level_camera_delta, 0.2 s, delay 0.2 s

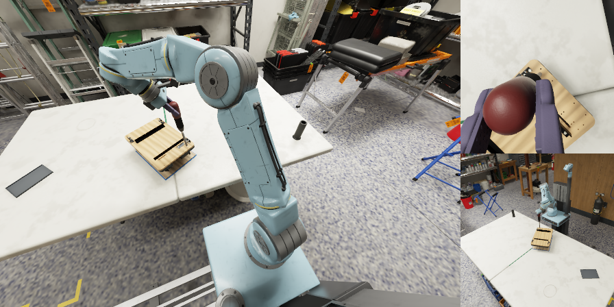R -200 343 464, 50 86 14, 27 -1 -96, 34. Base. Camera 646, 0 78 62, 100 0 0

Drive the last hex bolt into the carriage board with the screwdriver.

R500499502500500500492 B500500500
